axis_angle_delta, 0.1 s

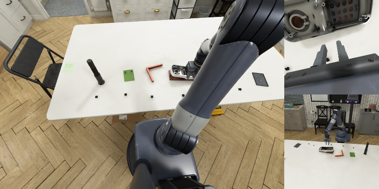R 417 -212 85, 0 0 -100, -4 -100 0, 28. Base. Camera 5 146 676, 46 -4 -88, -10 -100 0

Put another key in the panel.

position: -3.9 2.1 -0.7; rotation: 0.07 0.14 0.99 3.5; gripper: 3.2
